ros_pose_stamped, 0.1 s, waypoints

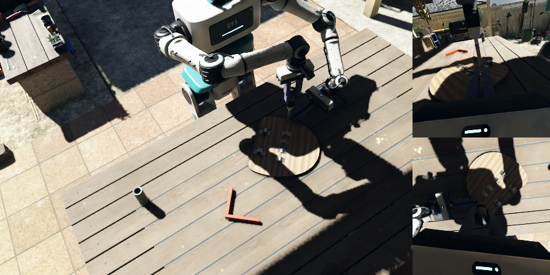R 441 78 226, 0 0 -100, -26 -96 0, 31. L 437 111 57, 0 -97 -25, -100 1 0, 10. Base. Camera 1113 -584 1287, -54 21 -81, 51 85 -12
right_pose: {position: {x: 0.4406, y: 0.0777, z: 0.2259}, orientation: {x: -0.991, y: 0.133, z: 0.003, w: 0.001}}
right_gripper: {position: 0.0314}
left_pose: {position: {x: 0.4374, y: 0.1112, z: 0.0572}, orientation: {x: 0.557, y: -0.561, z: 0.432, w: 0.434}}
left_gripper: {position: 0.0096}
base: {forward: 0.0000, left: 0.0000, turn_left: 0.000}

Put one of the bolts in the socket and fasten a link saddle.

right_pose: {position: {x: 0.4413, y: 0.0770, z: 0.2279}, orientation: {x: -0.994, y: 0.111, z: 0.003, w: 0.001}}
right_gripper: {position: 0.0218}
left_pose: {position: {x: 0.4376, y: 0.1374, z: 0.0772}, orientation: {x: 0.558, y: -0.562, z: 0.431, w: 0.433}}
left_gripper: {position: 0.0098}
base: {forward: -0.0002, left: 0.0001, turn_left: 0.000}
